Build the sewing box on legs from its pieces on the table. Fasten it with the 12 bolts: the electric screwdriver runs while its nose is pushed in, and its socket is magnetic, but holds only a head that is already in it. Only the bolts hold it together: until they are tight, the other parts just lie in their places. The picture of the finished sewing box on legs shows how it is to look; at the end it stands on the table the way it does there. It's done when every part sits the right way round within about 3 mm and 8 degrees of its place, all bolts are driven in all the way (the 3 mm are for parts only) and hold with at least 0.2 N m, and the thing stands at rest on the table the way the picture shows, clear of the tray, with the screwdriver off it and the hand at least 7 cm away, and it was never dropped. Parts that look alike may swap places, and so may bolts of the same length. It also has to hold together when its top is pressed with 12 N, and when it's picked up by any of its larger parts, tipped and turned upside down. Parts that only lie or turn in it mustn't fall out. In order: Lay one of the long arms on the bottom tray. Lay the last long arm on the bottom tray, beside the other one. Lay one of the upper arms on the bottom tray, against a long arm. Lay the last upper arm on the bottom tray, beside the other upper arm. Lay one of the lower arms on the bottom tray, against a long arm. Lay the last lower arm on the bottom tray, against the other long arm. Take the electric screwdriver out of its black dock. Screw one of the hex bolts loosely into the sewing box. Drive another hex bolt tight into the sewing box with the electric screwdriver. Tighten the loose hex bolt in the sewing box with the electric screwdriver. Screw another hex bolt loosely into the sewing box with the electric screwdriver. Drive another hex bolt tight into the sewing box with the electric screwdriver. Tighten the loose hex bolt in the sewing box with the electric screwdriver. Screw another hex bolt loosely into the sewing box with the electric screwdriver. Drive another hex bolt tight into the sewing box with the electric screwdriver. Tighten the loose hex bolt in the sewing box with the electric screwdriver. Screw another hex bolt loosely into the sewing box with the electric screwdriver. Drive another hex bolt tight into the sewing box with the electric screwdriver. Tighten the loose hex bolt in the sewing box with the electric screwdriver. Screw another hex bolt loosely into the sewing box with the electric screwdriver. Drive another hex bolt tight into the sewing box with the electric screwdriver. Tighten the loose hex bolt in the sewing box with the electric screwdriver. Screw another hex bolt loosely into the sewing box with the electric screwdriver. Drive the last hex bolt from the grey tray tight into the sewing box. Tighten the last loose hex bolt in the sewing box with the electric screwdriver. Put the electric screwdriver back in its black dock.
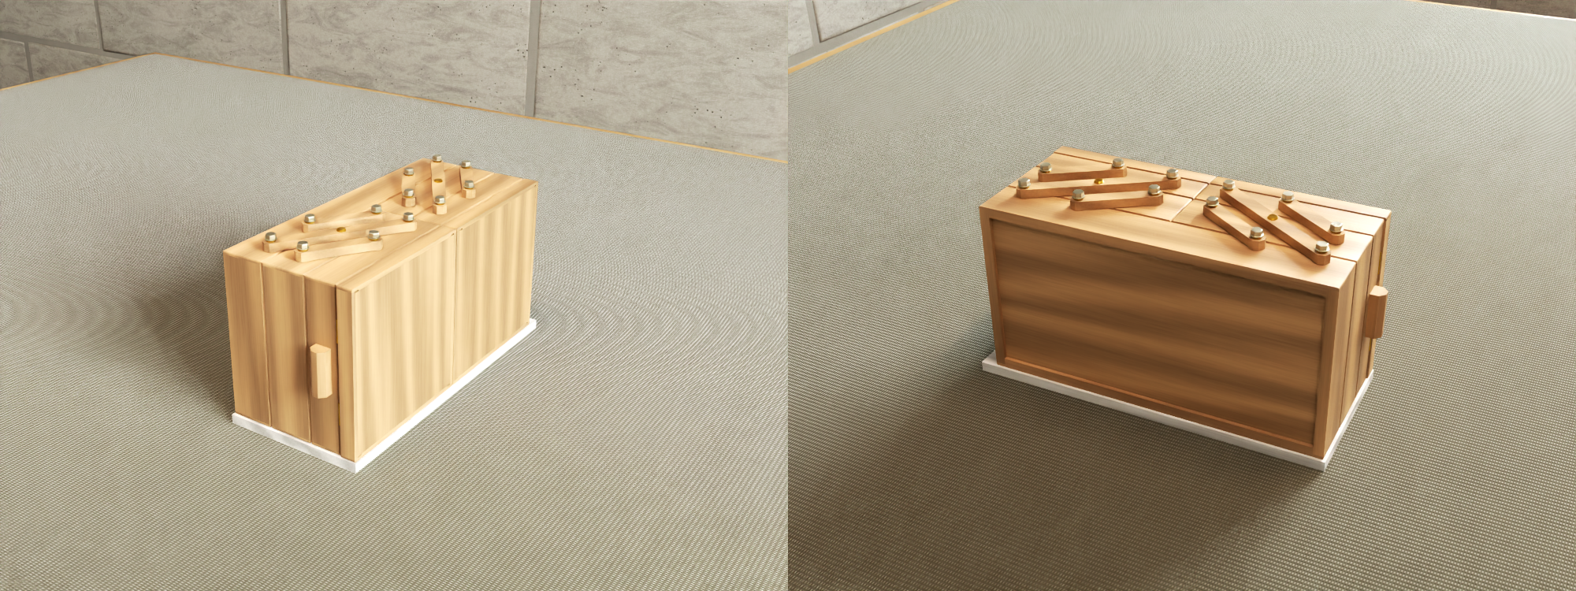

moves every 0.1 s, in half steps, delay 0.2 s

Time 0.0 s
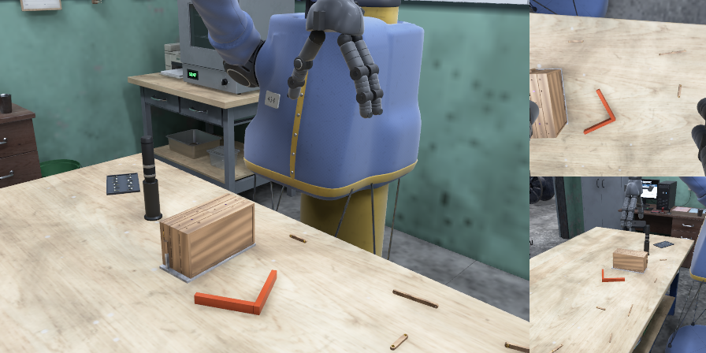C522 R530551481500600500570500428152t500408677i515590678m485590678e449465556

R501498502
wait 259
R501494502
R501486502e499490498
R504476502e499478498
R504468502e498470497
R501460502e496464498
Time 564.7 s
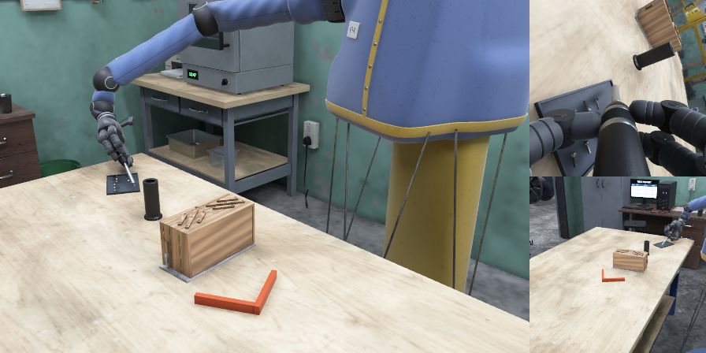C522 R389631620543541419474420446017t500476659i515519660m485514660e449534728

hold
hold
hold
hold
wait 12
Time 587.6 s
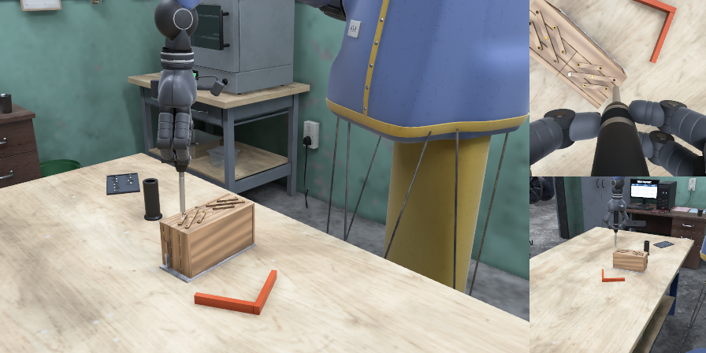C522 R458583483497600496498496400017t500476659i515518660m485513660e438463588

hold
hold
hold
hold
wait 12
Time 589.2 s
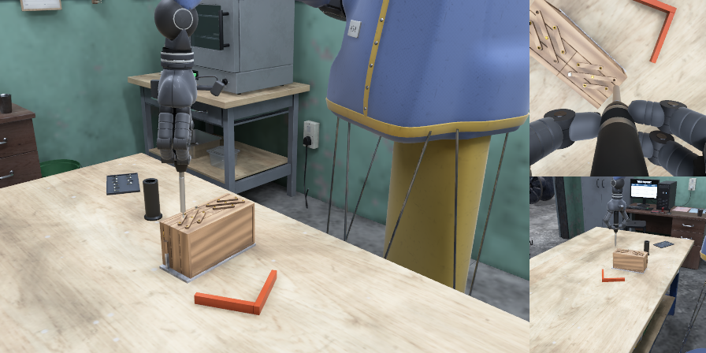C522 R458583483497600496498496400017t500476659i515518660m485513660e438463588

hold
hold
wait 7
Ri500487493
hold
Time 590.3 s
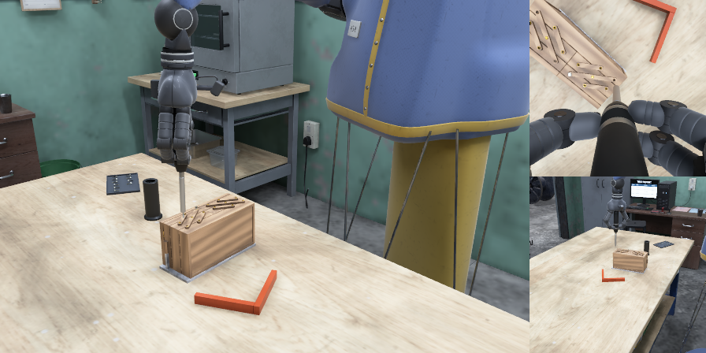C522 R458583483497600496498496400017t500476659i515518660m485513660e438463588

hold
hold
hold
hold
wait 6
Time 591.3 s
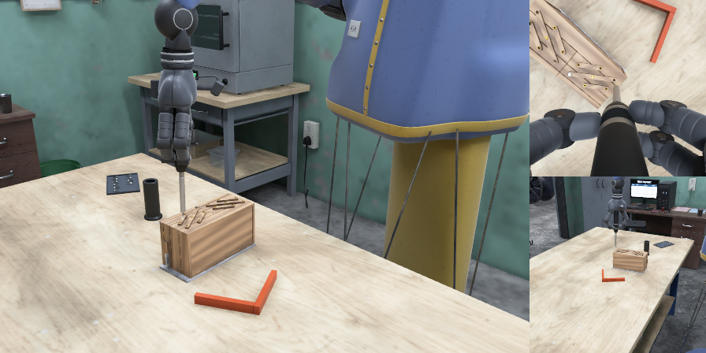C522 R458583483497600496498496400017t500476659i515518660m485513660e438463588

hold
hold
hold
Rt500513494
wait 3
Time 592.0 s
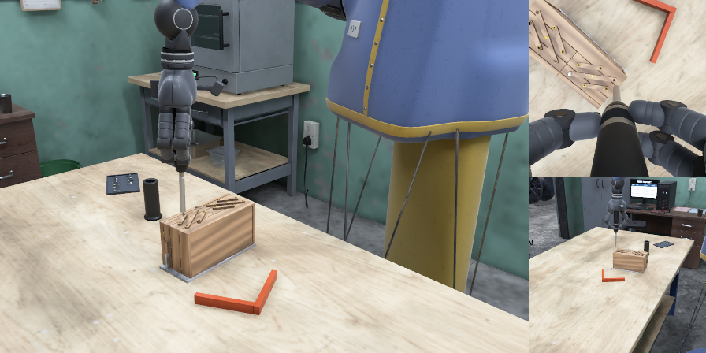C522 R458583483497600496498496400017t500476659i515518660m485513660e438463588

hold
hold
hold
hold
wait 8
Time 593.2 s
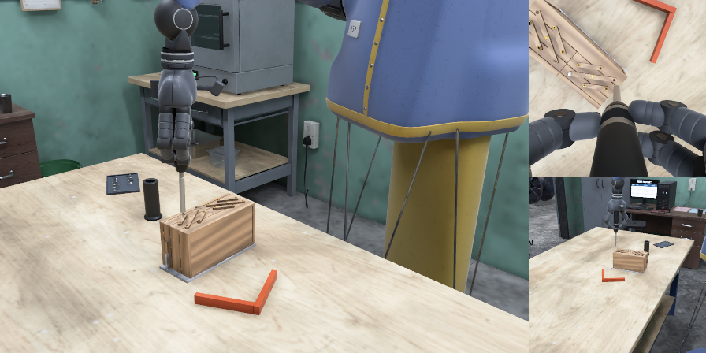C522 R458583483497600496498496400017t500476659i515518660m485513660e438463588

hold
hold
hold
hold
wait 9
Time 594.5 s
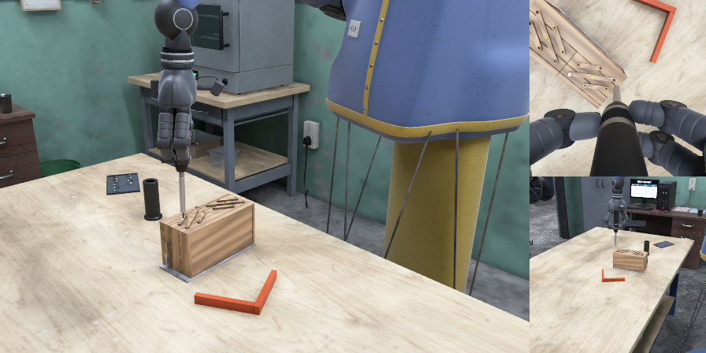C522 R458583483497600496498496400017t500476659i515518660m485513660e438463588

hold
hold
hold
hold
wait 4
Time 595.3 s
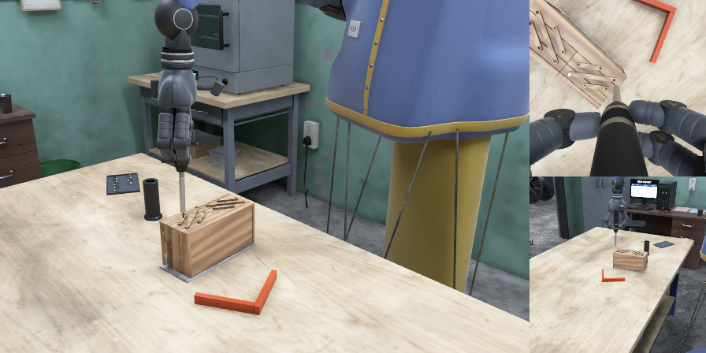C522 R458583483497600496498496400017t500476659i515518660m485513660e438463588

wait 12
Rt500513493
hold
hold
hold
hold
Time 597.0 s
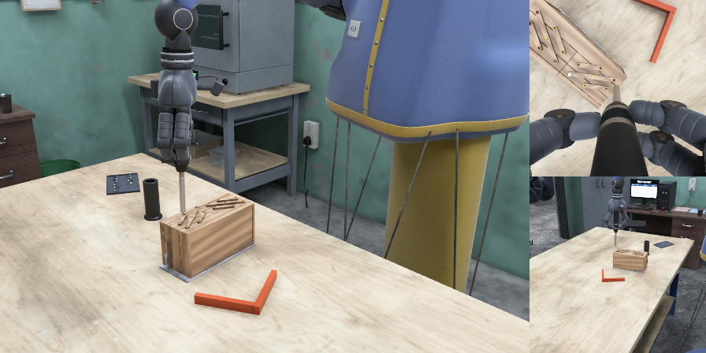C522 R458583483497600496498496400017t500476659i515518660m485513660e438463588

hold
hold
hold
hold
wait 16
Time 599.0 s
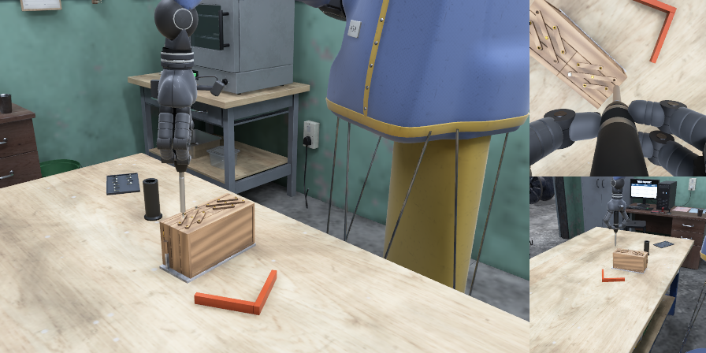C522 R458583483497600496498496400017t500476659i515518660m485513660e438463588

hold
hold
hold
hold
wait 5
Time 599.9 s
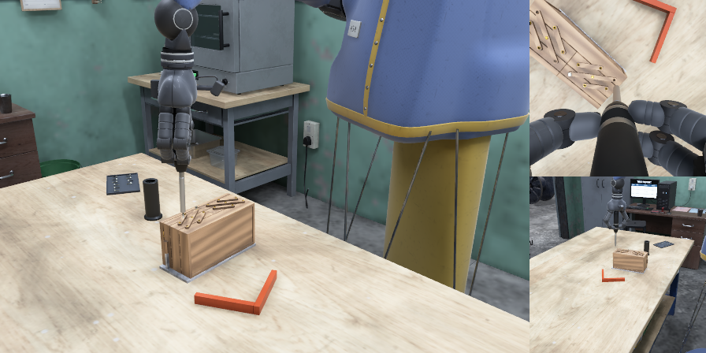C522 R458583483497600496498496400017t500476659i515518660m485513660e438463588

hold
hold
hold
hold
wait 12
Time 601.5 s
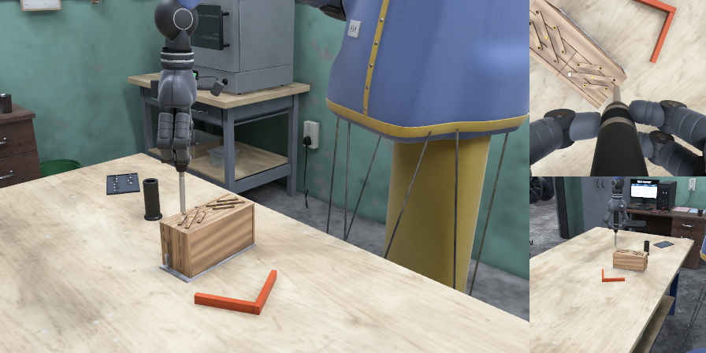C522 R458583483497600496498496400017t500476659i515518660m485513660e438463588

hold
hold
hold
hold
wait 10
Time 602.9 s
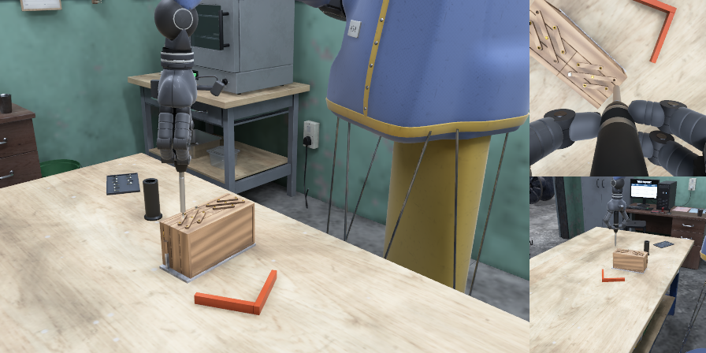C522 R458583483497600496498496400017t500476659i515518660m485513660e438463588

hold
hold
hold
hold
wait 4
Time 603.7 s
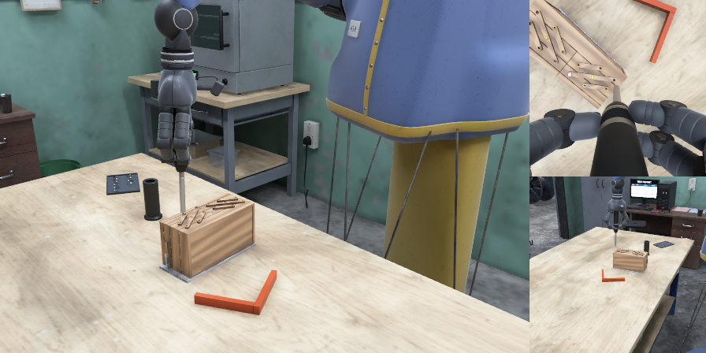C522 R458583483497600496498496400017t500476659i515518660m485513660e438463588

hold
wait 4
Rm500493497
hold
hold
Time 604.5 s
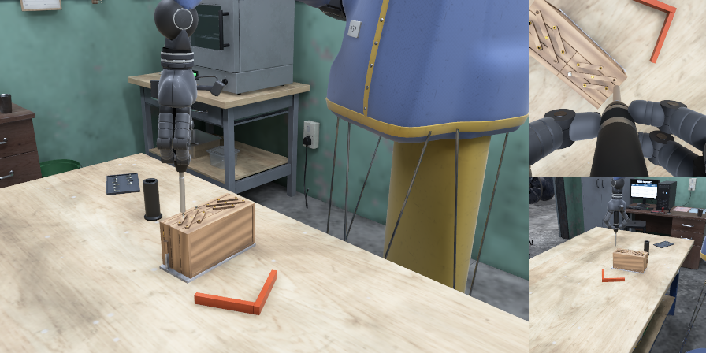C522 R458583483497600496498496400017t500476659i515518660m485513660e438463588

hold
hold
hold
Ri500487494
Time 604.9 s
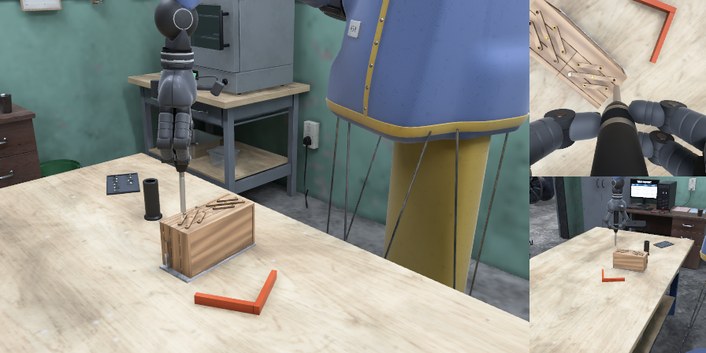C522 R458583483497600496498496400017t500476659i515518660m485513660e438463588

hold
hold
hold
hold
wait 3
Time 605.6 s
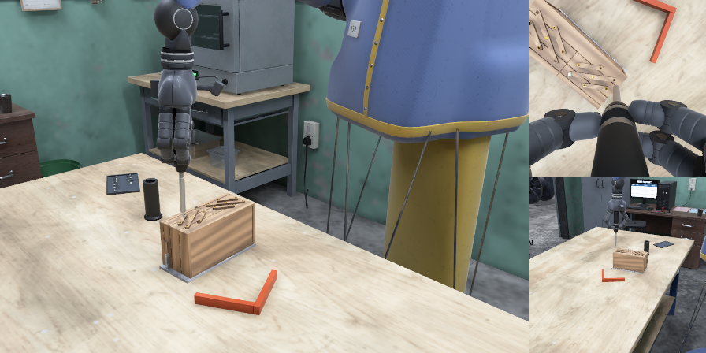C522 R458583483497600496498496400017t500476659i515518660m485513660e438463588

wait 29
Rm500492496
hold
hold
hold
hold
hold
hold
hold
hold
hold
hold
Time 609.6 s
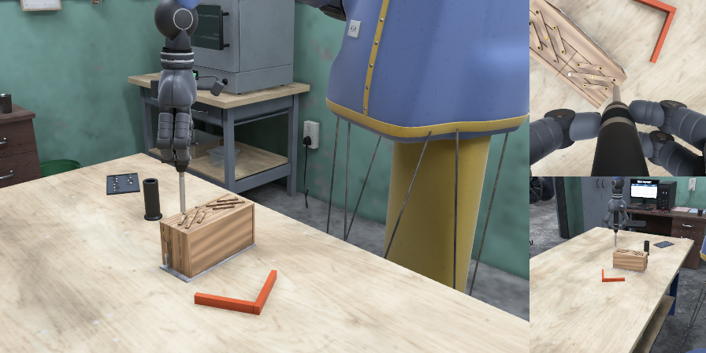C522 R458583483497600496498496400017t500476659i515518660m485513660e438463588

hold
hold
hold
hold
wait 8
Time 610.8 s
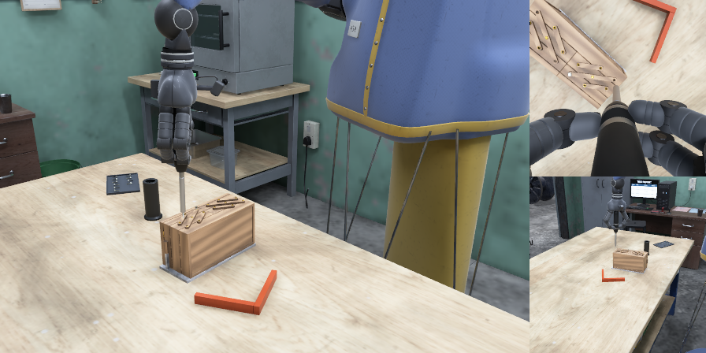C522 R458583483497600496498496400017t500476659i515518660m485513660e438463588

hold
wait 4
R504500500
R508506502
R510512502
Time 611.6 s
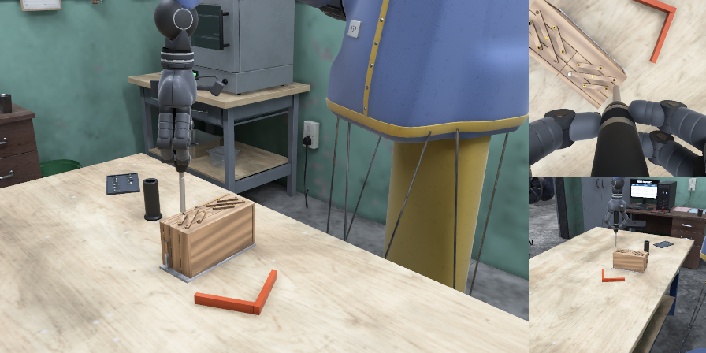C522 R459583483497600496498496400017t500476659i515518660m485513660e438464588

R510514502e498510496
R508512502
hold
hold
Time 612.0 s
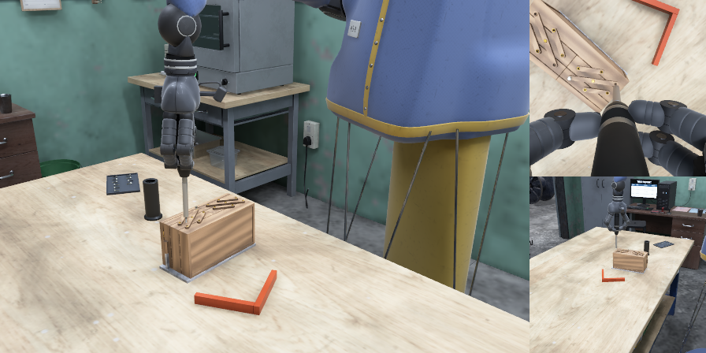C522 R460586484497600496498496400017t500476659i515518660m485513660e438465587

hold
hold
hold
hold
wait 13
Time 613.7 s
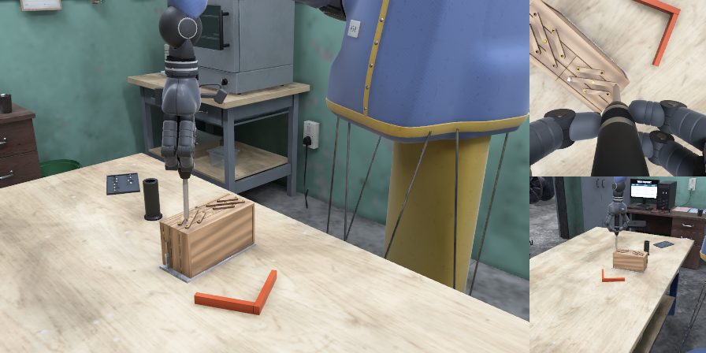C522 R460586484497600496498496400017t500476659i515518660m485513660e438465587

hold
hold
hold
hold
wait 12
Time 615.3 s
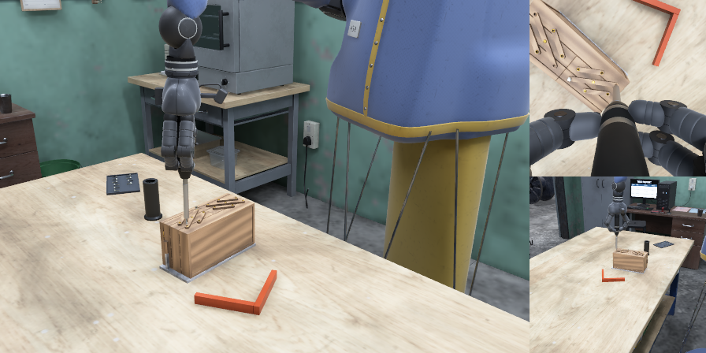C522 R460586484497600496498496400017t500476659i515518660m485513660e438465587

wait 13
Ri500487493
hold
hold
hold
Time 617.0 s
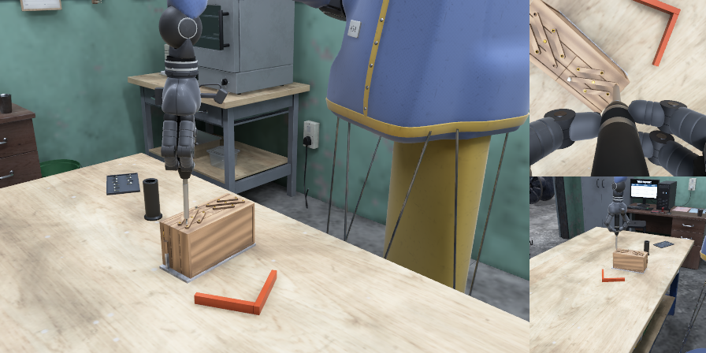C522 R460586484497600496498496400017t500476659i515518660m485513660e438465587

hold
hold
hold
hold
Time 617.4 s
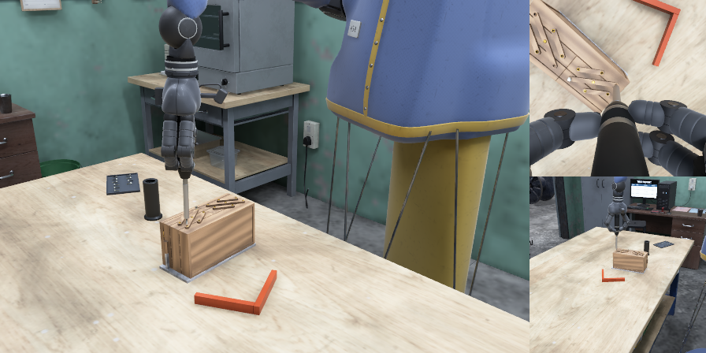C522 R460586484497600496498496400017t500476659i515518660m485513660e438465587

hold
hold
hold
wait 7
R504498500
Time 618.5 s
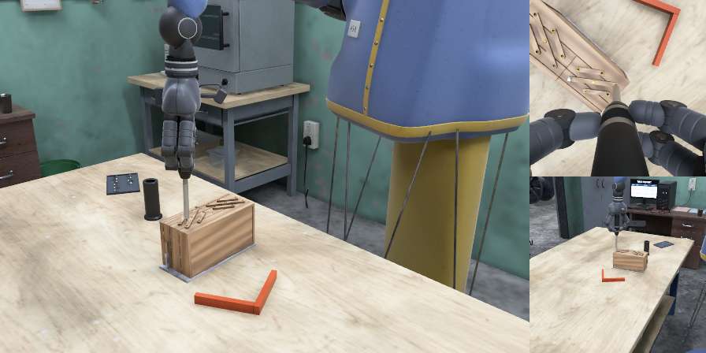C522 R460586484497600496498496400017t500476659i515518660m485513660e438465587

hold
R504500498
R504504498
R502504500
R502500500
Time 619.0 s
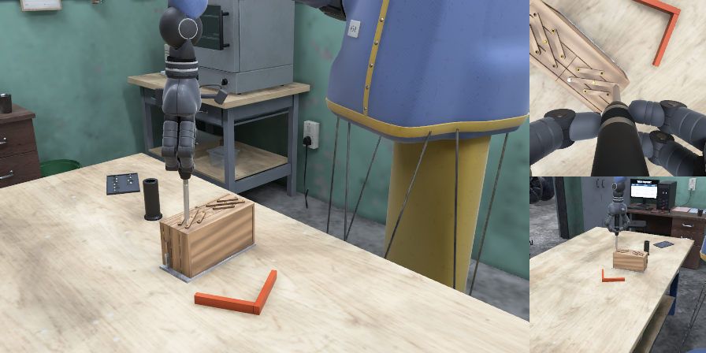C522 R460587484497600496498496400017t500476659i515518660m485513660e438466587

hold
hold
hold
hold
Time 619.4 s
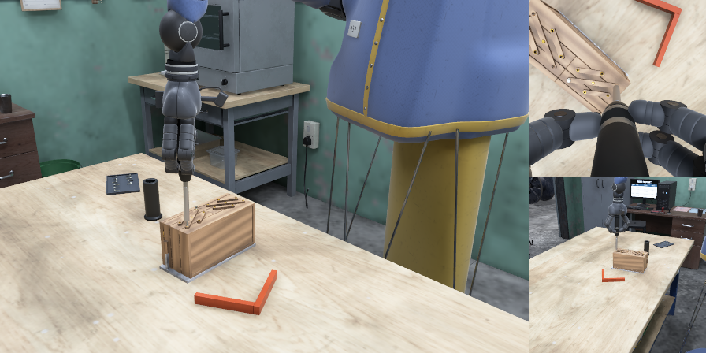C522 R460588484497600496498496400017t500476659i515518660m485513660e438466587

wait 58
Ri500487494
hold
hold
hold
hold
R502498500
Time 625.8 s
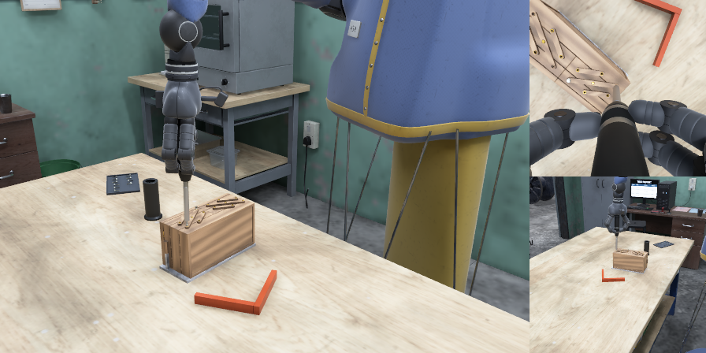C522 R460588484497600496498496400017t500476659i515518660m485513660e438466587

R500502500
R500504500
R502504498
R504502498
hold
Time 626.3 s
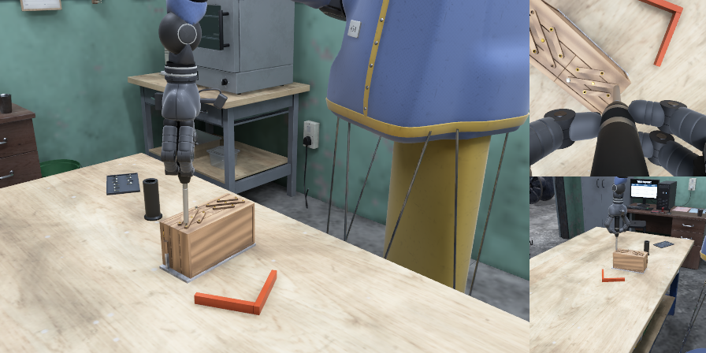C522 R459589484497600496498496400017t500476659i515518660m485513660e437467587

hold
R502500500
hold
hold
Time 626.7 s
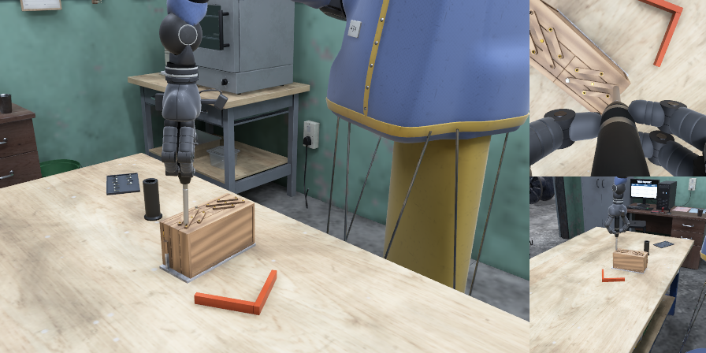C522 R460589484497600496498496400017t500476659i515518660m485513660e437467587

hold
hold
hold
hold
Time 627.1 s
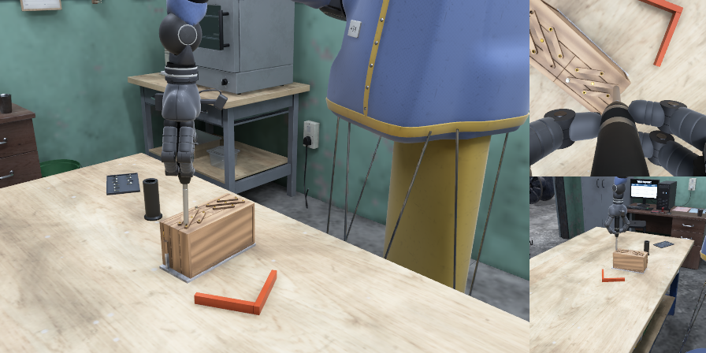C522 R460589484497600496498496400017t500476659i515518660m485513660e437467587

hold
hold
hold
hold
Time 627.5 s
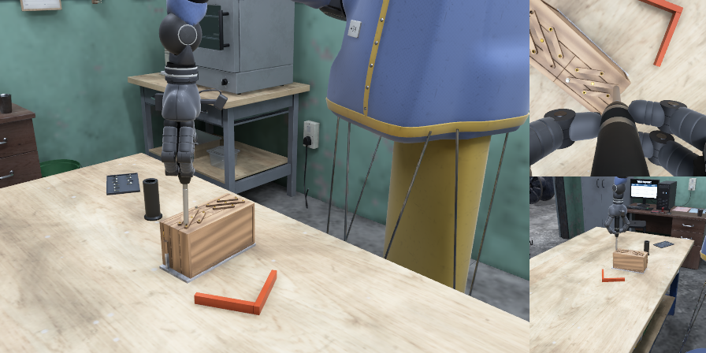C522 R460589484497600496498496400017t500476659i515518660m485513660e437467587

hold
hold
hold
hold
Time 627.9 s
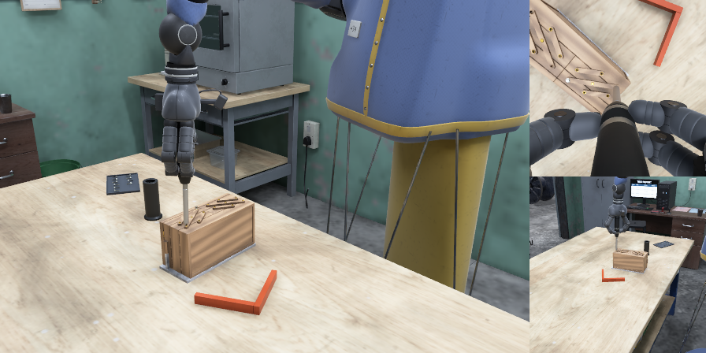C522 R460589484497600496498496400017t500476659i515518660m485513660e437467587

hold
Rm500493497
hold
hold
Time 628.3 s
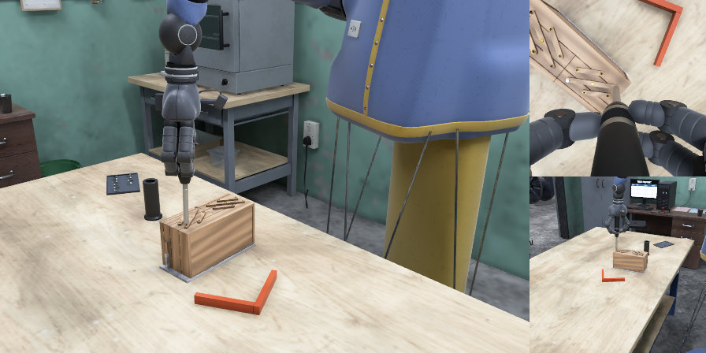C522 R460589484497600496498496400017t500476659i515518660m485513660e437467587

hold
hold
hold
hold
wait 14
